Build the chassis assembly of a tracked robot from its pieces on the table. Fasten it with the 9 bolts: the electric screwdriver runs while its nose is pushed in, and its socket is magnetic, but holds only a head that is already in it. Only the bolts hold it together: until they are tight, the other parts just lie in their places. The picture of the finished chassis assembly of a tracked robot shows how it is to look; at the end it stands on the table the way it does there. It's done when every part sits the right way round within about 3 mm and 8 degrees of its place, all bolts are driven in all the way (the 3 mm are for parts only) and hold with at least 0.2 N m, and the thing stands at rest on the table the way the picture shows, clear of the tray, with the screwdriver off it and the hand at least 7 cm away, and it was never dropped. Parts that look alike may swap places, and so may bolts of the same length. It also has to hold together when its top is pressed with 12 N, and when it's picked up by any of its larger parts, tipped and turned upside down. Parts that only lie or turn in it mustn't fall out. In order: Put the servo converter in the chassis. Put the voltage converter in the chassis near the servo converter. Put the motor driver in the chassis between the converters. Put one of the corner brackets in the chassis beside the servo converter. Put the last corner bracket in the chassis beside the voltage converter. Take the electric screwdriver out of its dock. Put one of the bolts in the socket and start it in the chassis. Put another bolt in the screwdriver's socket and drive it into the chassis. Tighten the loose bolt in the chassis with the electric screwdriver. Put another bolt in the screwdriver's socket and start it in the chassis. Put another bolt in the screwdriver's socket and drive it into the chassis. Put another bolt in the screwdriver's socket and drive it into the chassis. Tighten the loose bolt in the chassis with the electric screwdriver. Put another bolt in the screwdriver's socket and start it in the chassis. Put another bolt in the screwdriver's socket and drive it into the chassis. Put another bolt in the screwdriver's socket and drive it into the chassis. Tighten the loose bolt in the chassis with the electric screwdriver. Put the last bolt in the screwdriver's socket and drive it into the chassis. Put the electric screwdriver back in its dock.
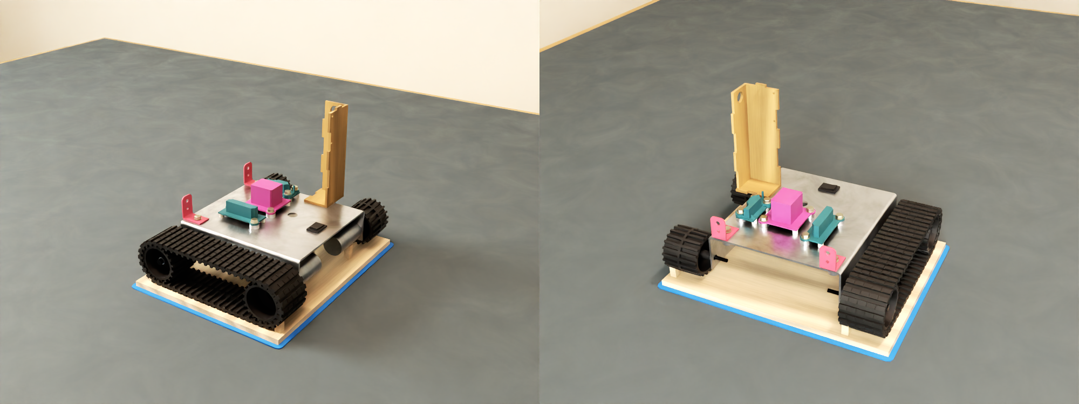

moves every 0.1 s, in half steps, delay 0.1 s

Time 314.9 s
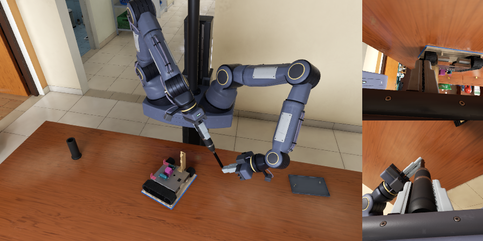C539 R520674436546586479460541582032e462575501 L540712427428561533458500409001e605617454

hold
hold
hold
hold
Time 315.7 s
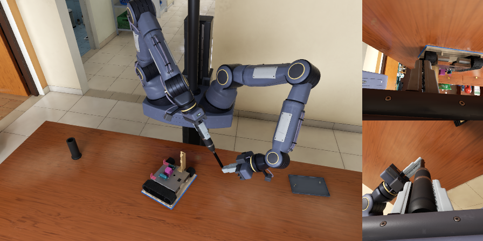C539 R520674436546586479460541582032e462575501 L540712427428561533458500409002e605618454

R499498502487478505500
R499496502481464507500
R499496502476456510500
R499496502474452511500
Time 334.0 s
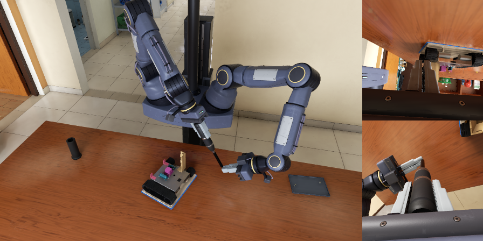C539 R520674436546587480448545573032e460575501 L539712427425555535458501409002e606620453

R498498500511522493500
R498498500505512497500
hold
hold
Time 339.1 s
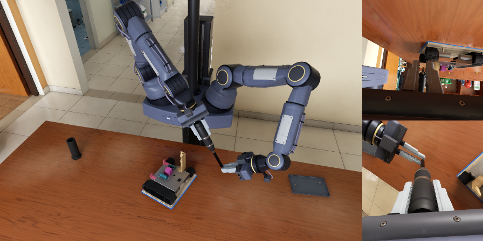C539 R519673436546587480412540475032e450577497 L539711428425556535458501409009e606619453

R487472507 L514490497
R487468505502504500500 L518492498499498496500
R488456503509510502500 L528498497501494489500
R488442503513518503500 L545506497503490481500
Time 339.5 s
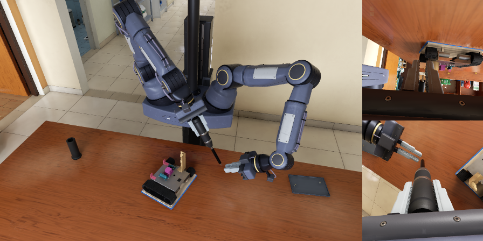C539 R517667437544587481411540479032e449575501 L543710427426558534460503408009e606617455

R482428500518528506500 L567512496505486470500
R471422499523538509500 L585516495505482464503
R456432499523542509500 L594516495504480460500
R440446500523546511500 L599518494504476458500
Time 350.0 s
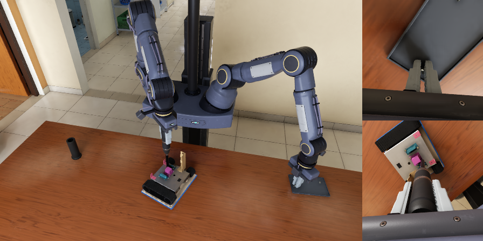C539 R482677435501600500449500586032e462576499 L618731420500600501541501409006e600606457

hold
R499498502
hold
R499500502
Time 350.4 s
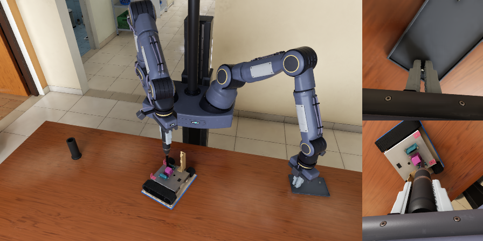C539 R482677435500600500449500586032e462576499 L618731420500600501541501409006e600606457

R499500502
hold
hold
hold
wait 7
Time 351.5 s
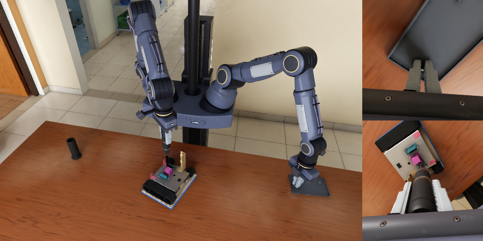C539 R482677435501600500449500586032e462576499 L618731420500600501541501409006e600606457

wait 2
R499502502 L500496502
L500490502
R499504502 L499484502
R499508502 L499482502
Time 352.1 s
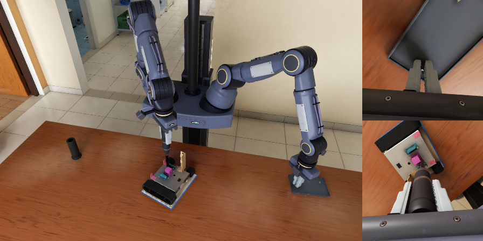C539 R482677435500600500449500586032e462576499 L618730421500600501541501409006e600605458

R499508502 L500486502
R499508502 L506490499
L512494497
L514498497
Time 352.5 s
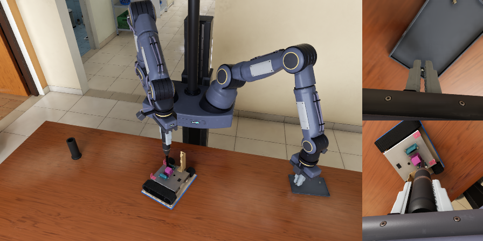C539 R482678435500600500449500586032e462576499 L619728420500600501541501409006e600604459

L514500499
L510504500
L506510500
L500514502
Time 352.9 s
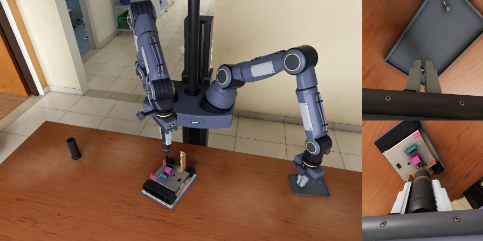C539 R482678435500600500449500586032e462576499 L622729420500600501541501409006e602606458

L500514502
hold
R499506502
hold
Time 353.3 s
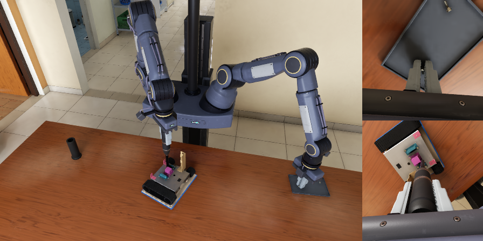C539 R482678435500600500449500586032e462576498 L622731420500600501541501409006e602607458

hold
hold
hold
hold
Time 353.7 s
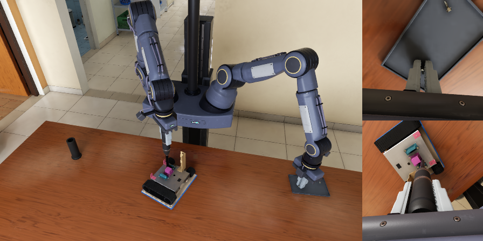C539 R482678435500600500449500586032e462576498 L622731420500600501541501409006e602607458

hold
hold
R499506502
hold
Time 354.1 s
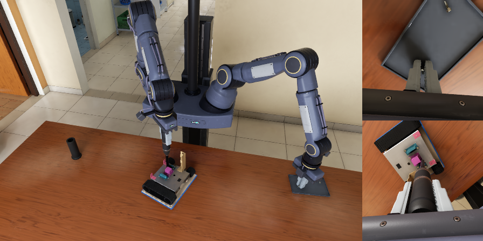C539 R482678435500600500449500586032e462576498 L622731420500600501541501409006e602607458

hold
hold
hold
hold
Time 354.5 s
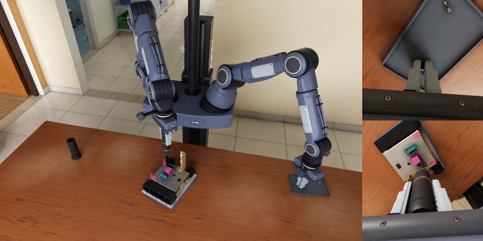C539 R482678435500600500449500586032e462577498 L622731420500600501541501409006e602607458

hold
hold
R499506502
hold
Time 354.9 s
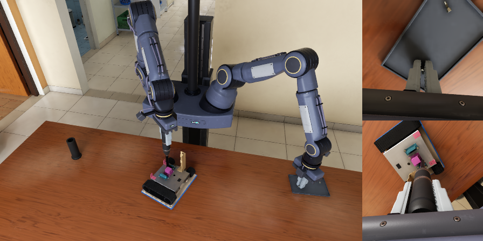C539 R482678435500600500449500586032e462577498 L622731420500600501541501409006e602607458

hold
hold
hold
R499506502
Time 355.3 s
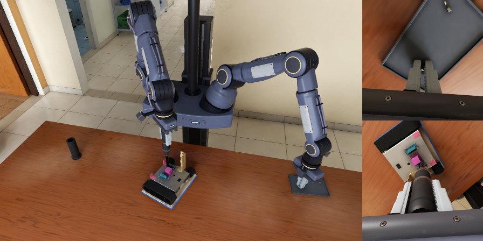C539 R482678435500600500449500586032e462577498 L622731420500600501541501409006e602607458

hold
hold
hold
hold
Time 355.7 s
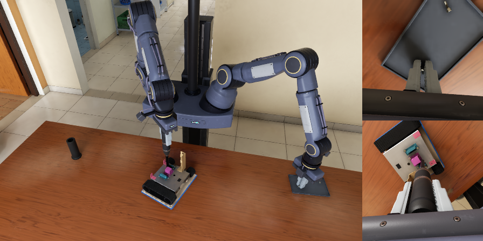C539 R482679435500600500449500586032e462577498 L622731420500600501541501409006e602607458

hold
hold
hold
hold
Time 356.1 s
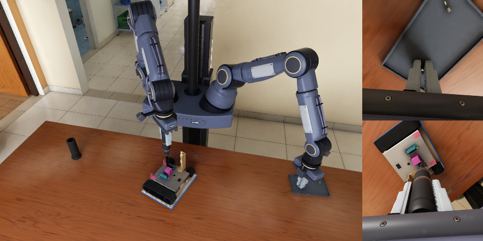C539 R482679435500600500449500586032e462577498 L622731420500600501541501409006e602607458

hold
hold
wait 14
L498498500500500500514
R499502502 L498498500500500500507
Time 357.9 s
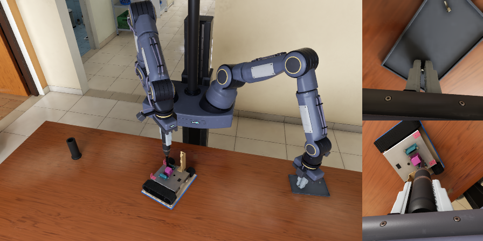C539 R482679435500600500449500586032e462577498 L622731420500600501541501409006e602607458

R499496502
R499490502 L499498502
R499486502 L500498500498500499500
R499476502
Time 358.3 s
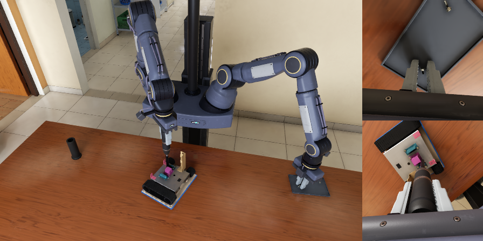C539 R482678435501600500449500586032e462576499 L622731419500600501541501409013e602607458

R499466502
R499464502
R499462502
R499466502
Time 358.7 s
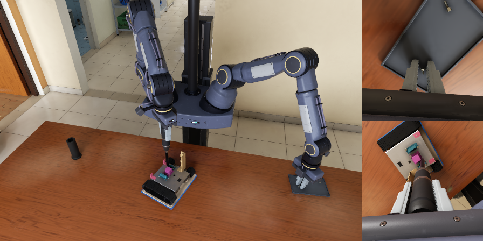C539 R482671435501600500449500586032e461575502 L622731420500600500541500409013e602607458

R499476502
R499488502
L499494502
L499488502
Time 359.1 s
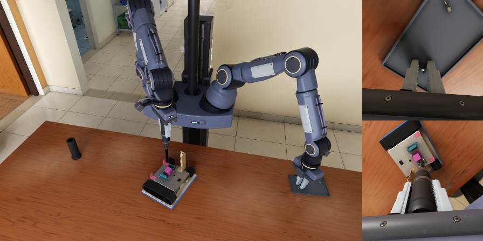C539 R482668435501600500449500586032e460574503 L622731420500600500541500409013e602607458

L499482502
L499482502
L499484502
L499486502
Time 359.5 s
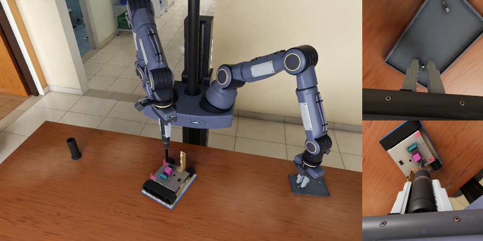C539 R482668435501600500449500586032e460574503 L622728420500600500541500409013e601605459

hold
L498494500
hold
hold
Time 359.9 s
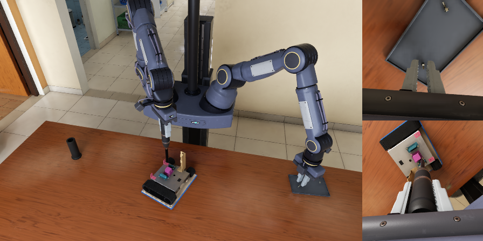C539 R482668435501600500449500586032e460574503 L622727419500600500541500409013e601604460

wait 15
L500494502
L500486502
L499482502
R499496502 L494482501500498500500
L492488500500492500500
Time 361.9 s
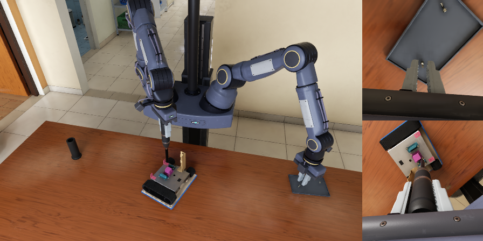C539 R482668435501600500449500586032e460574503 L622725420500600500541500409013e600602461

L488496495500486500500
L486504493500482500500e483504482
L483506490500480500497
L486508493500482500506
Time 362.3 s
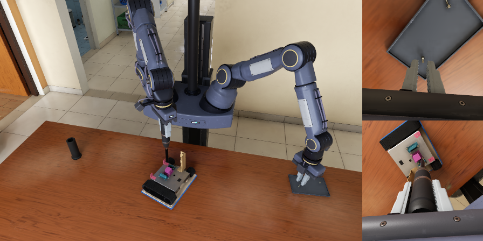C539 R482668435501600500449500586032e460574503 L619724418500600500551500414013e597602458

L491512496500488500500
L496516499
L498516500
L499510502
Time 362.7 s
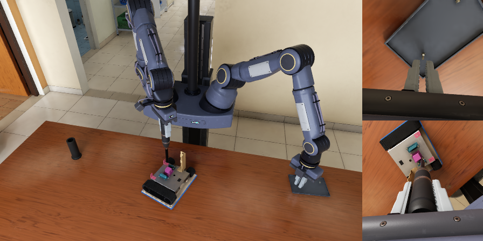C539 R482668435501600500449500586032e460574503 L618727417500600500557500418009e597605456

hold
L499498502
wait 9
L499502502
L499506502
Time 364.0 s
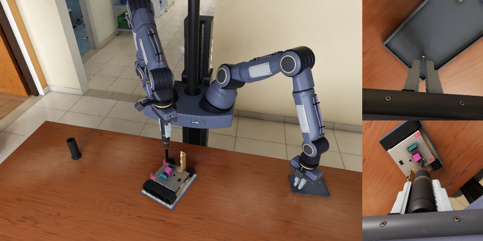C539 R482668435501600500449500586032e460574503 L618729417500600500557500418009e597605456

L499510502
L500508502
L499506502
L499504502
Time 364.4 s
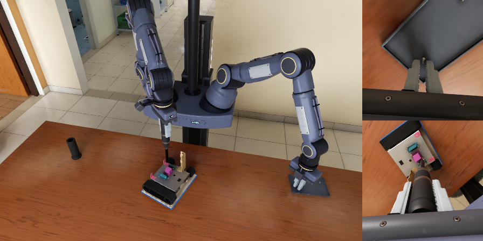C539 R482668435501600500449500586032e460574503 L618731417500600500557500418009e598607455

hold
hold
L500500502500500500491
hold
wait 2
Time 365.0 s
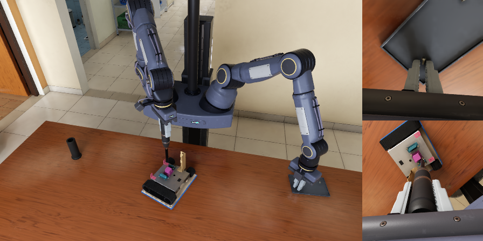C539 R482668435501600500449500586032e460574503 L618731417500600500557501418009e598607455

hold
hold
hold
hold
hold
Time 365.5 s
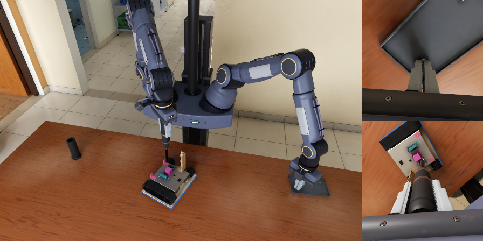C539 R482668435501600500449500586032e460574503 L618731417500600500557500418002e598607455

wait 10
R499496502 L497498503
R502490501 L497490503
R505484503499500496500 L497482503
R511474503497498495500 L497478503500498500500
R516464504496496491500 L490476502500494502500
